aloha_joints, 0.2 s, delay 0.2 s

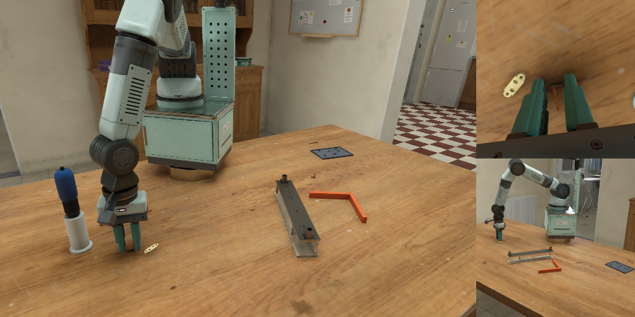R joints -20 59 -16 107 43 21 122, 446 29 23, -1 0 -100, 46 -89 -1, 22. Camera 911 387 472, -89 -21 -40, -24 97 2
[-0.356, 1.022, -0.288, 1.872, 0.758, 0.363, 2.138, 0.23]

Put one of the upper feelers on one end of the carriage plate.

[-0.348, 1.039, -0.278, 1.864, 0.765, 0.350, 2.132, 0.23]
